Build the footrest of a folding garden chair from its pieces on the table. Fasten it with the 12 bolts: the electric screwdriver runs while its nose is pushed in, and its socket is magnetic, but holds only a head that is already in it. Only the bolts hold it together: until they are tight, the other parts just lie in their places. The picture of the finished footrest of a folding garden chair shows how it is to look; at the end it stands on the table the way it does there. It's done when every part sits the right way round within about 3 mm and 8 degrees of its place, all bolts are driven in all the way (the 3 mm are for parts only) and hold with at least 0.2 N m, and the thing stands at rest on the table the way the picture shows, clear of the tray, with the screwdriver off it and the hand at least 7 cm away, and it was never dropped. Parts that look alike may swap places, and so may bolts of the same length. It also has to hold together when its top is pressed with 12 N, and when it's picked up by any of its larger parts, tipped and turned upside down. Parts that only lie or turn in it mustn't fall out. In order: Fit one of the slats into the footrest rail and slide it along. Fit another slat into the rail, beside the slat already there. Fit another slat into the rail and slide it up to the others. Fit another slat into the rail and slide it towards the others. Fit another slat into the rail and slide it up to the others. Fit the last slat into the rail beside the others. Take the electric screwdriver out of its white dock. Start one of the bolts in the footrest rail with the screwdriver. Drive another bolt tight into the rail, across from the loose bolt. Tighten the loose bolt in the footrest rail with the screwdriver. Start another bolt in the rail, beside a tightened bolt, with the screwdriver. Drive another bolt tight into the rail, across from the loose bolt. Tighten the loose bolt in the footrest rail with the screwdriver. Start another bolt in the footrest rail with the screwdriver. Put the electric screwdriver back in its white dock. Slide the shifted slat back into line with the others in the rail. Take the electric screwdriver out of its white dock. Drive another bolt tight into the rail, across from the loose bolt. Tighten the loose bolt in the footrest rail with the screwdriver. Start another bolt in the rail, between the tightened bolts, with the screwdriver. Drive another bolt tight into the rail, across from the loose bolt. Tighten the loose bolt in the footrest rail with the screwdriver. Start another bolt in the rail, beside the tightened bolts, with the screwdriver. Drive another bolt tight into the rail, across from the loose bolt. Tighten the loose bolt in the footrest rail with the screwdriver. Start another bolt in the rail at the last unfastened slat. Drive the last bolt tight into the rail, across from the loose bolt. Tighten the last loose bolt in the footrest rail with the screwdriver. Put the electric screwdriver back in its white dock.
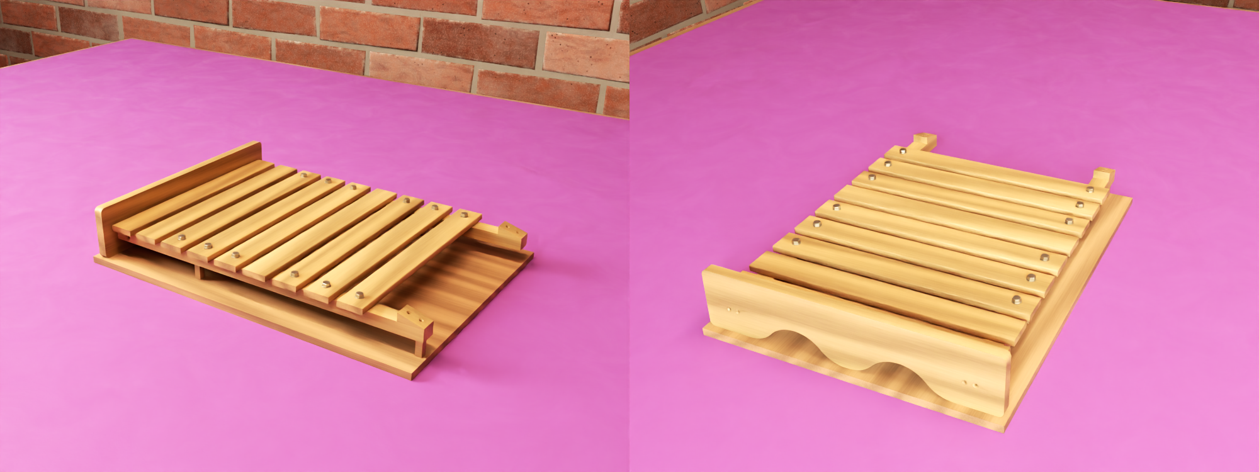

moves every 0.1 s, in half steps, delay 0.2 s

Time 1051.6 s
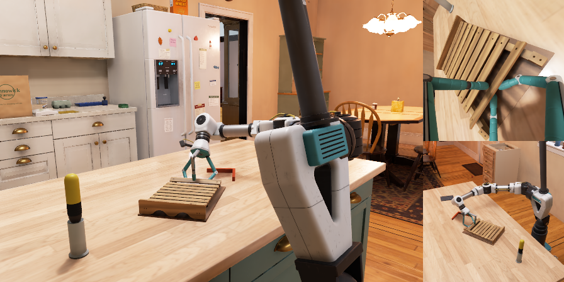C511 R480602552484576437519565574015t500485664i511507664m489507664e569545551

Rt500504499i496498499m504498499
Rt500504500i496498500m504498500
R502498499t500504500
Ri497498500m503497500
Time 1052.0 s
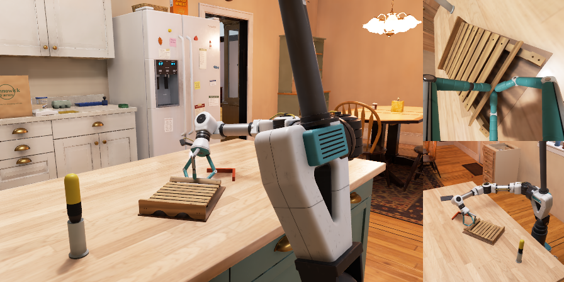C511 R480602553484576437519565574006t500489664i507505664m493505664e569545551

Rt500505499i496497499m503497499
Rm504497498
R500496497t500505498m504497498
R502490499504500499500t500505498
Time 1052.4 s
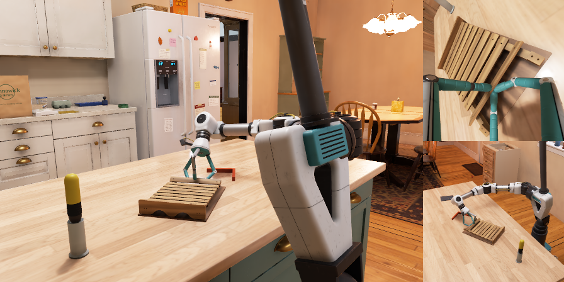C511 R480602553484576437519565574004t500490665i506504665m494504665e568545551

R502486499511500498500
R502482499526500493500
R502482499540500492500
R502484499554500486500
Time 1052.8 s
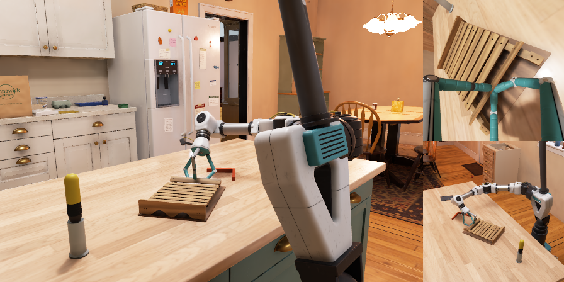C511 R481601553485577438519563575003t500490666i506505665m494505665e569544551

R500486500561500485500
R500488500565500484500
R500492500566500485500
R502492499568500484500
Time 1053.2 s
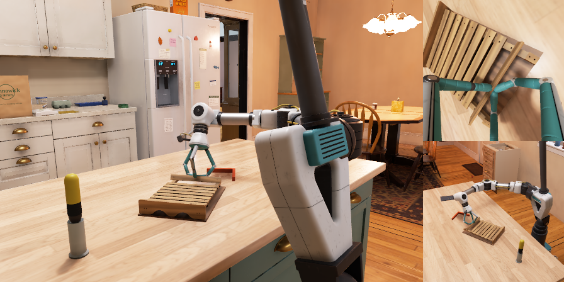C511 R481600555491592461523540589003t500491666i506505665m494505665e572536552

R500494500568500484500
R500494500567500482500
R500496500565500484500
R500498500561500485500
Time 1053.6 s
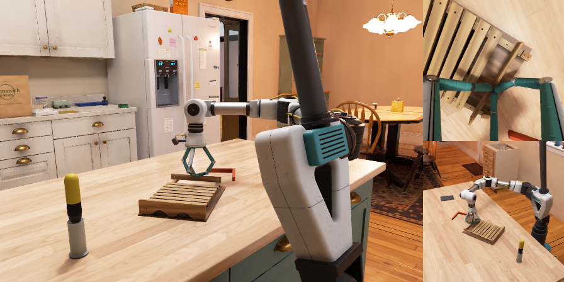C511 R482600558500600499525501597003t500491666i506505665m494505665e571527551

R500500500555500487500
R500502500539500490500e458478488
R502504499526500493500
R502506499
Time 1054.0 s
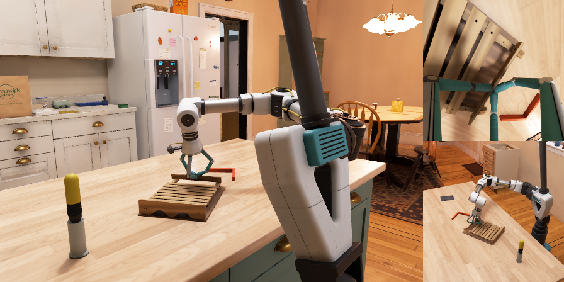C511 R483600562509592538523461589003t500491666i506505665m494505665e562519549

R502508496t500503499i497497499m503498499
R499506496t500501500i499499500m501499500
R499502493t500499500i501500500m499500500
R498502491t500498500i502501500m499501500
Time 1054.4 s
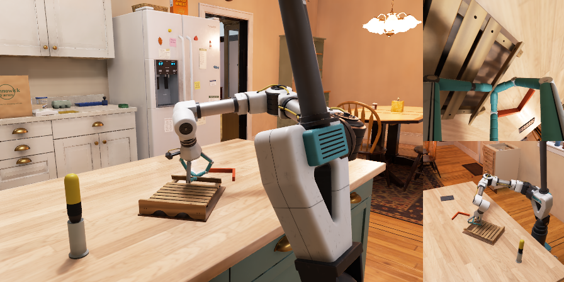C511 R483601562511589545522454586004t500490666i506505666m494505666e560518548

R497500490t500500499i500500499m500500499
R497498487t500500499i501500500m499500500
R497494487t500497500i504502500m496502500
R498492489t500489501i512505501m489505501
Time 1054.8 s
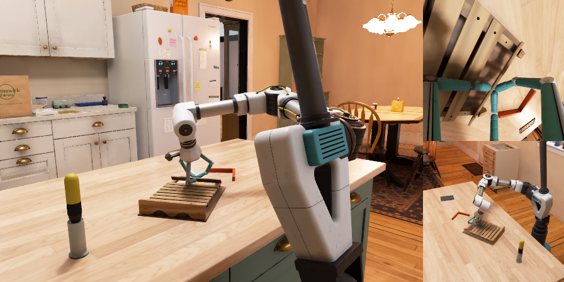C511 R483601561511589545522454586006t500489666i507506666m494506666e559519548

R498488491497500500500t500495501i506502501m495502501
R499490493491500502500t500494501i506503501m493503501
R500490497478500505500t500496501i504502501m495502501
R503494503462500508500t500496501
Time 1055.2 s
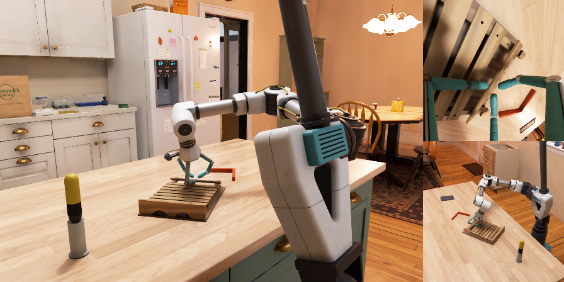C511 R482600560511589544522455586023t500481667i515509667m486509666e559518548

R504492507451500513500t500498500i504502500m497502500
R504494507446500514500i502501500m498501500
R502494506448500516500t500499500i502501500
R501496504458500512500
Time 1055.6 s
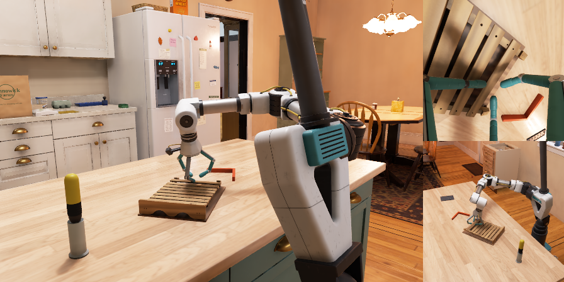C511 R482600559506597524524475594034t500477667i520512667m480512667e567522550

R500496503471500509500
hold
hold
hold
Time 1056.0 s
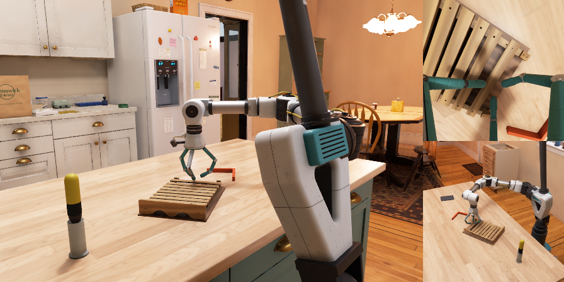C511 R482600559500600502525498597035t500476668i521512667m480512667e571526551

R502498499
hold
hold
hold
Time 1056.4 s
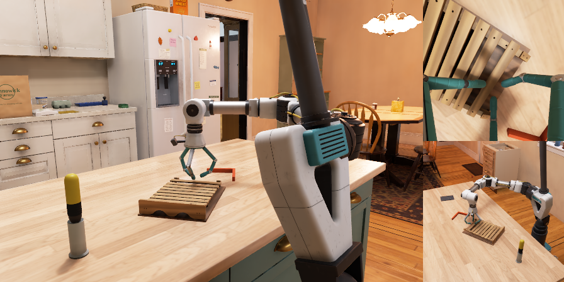C511 R482600558499600500525501597035t500476668i521512667m480512667e571526551

hold
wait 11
R499504496499500498500
R499510493499502498500
R499514493
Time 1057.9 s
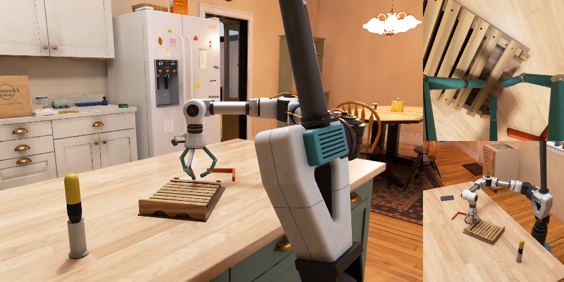C511 R482600559499600500525500597035t500476668i521512667m480512667e571526551

R499514493
R500512494500502500500
R502510496
R500506497
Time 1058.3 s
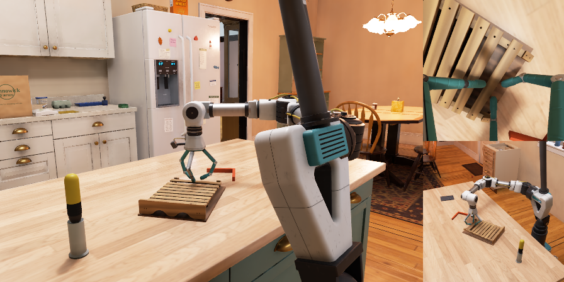C511 R482603558500600499526501597035t500476668i521512667m480512667e571528551

hold
hold
R500498497
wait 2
Rt500502500i498499500m502499500
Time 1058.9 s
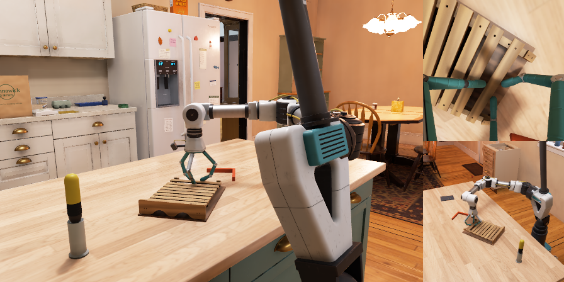C511 R482604558500600499526501596035t500476668i521512667m480512667e571528551

Rt500505500i496498500m504498500
Rt500505500i496498500
Rt500505500i496497500m504498500
Rt500504500i496497500m503497500
Rt500502499i498498499m502498499
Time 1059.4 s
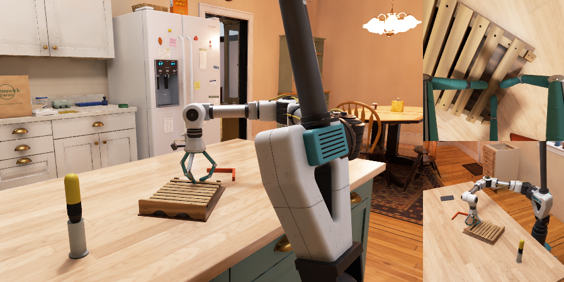C511 R482604558500600499526501596025t500482667i517510667m484510667e571528551

Rt500504498i497497498m503497498
hold
Rm503497499
hold
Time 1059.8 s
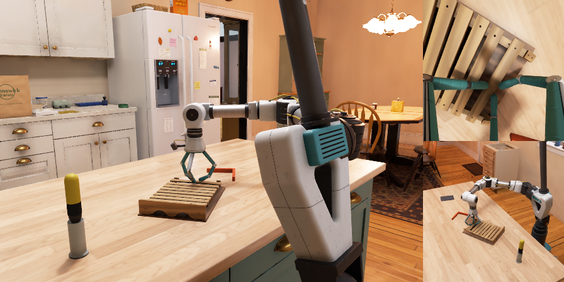C511 R482604558500600499526501596023t500482667i515510667m486510667e571528551

hold
Rm501496499
Ri499497499m500496499
Rt500505498
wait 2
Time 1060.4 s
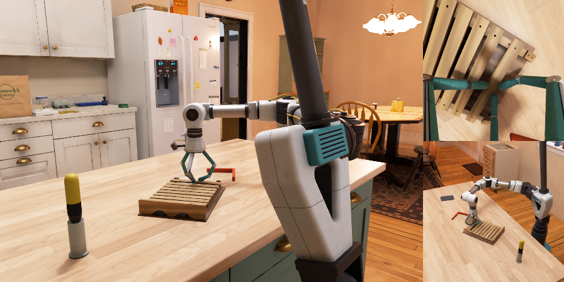C511 R482604558500600499526501596022t500482667i514510667m487510667e571528551

R499498493500498500500
R496498483500496500500i500496500
R495498478
hold
R498498489502498499500m499496499
hold
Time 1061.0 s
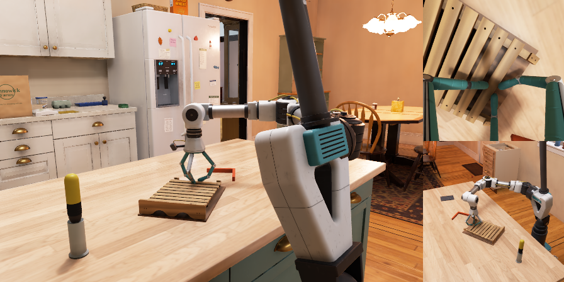C511 R481604555500600499525501597022t500482667i514510667m487510667e570528551

hold
hold
hold
hold
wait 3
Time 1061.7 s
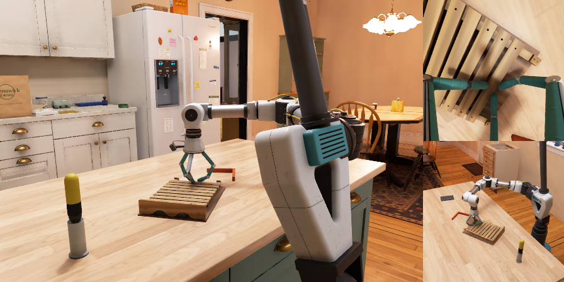C511 R481604555501600499524501597022t500482667i514510667m486509667e570528551

hold
hold
hold
R499498498
R497498500
hold
Rt500505497
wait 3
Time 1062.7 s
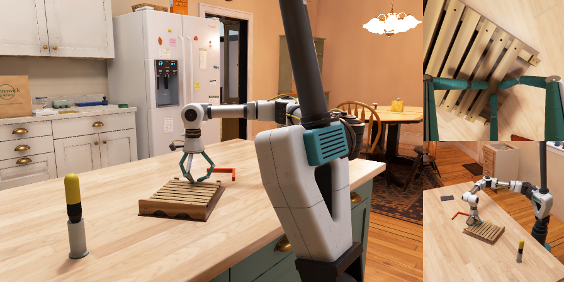C511 R481604555501600499524501597022t500481667i514509667m486509667e570528551

hold
R500498497
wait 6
Rt500503499i500498500m500498500
Rt500501500i500499500m500499500
Rt500499500i501500500m499500500
hold
hold
R500496497
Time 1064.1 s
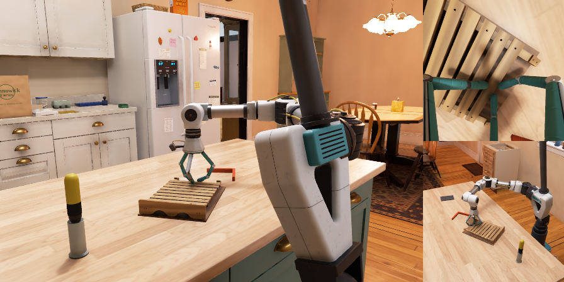C511 R481604555501600499524501597022t500481667i514509667m486509667e570528551

R499494498t500498500i501501500m499501500
R499492498
R500486497t500498500i503502500m497502500
R500482497i503501500m497501500
R500476497t500498500i504501500m496501500
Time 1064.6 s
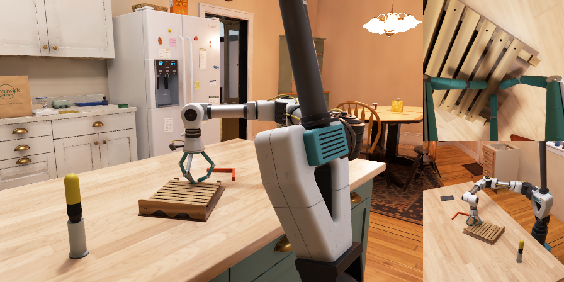C511 R481604555501600499524501597026t500479667i516510667m485510667e569528551

R499474498
R499474498
hold
hold
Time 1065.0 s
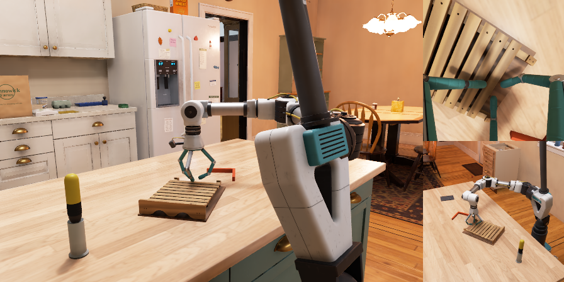C511 R481600555501600499524501597033t500477667i520512667m480511667e569526551

hold
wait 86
R500496497
R500490497
R500484497
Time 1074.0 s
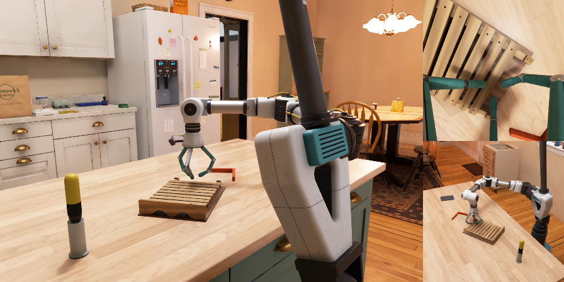C511 R481599555501600499524501597034t500477667i520512667m480512667e569526551

R500474497
R500466497
R500460497
R500458497e500482497
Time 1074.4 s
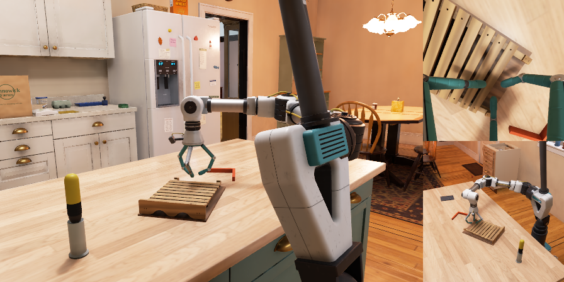C511 R481596555501600499524501597034t500477667i520512667m480512667e569525551

R500468497
hold
hold
hold
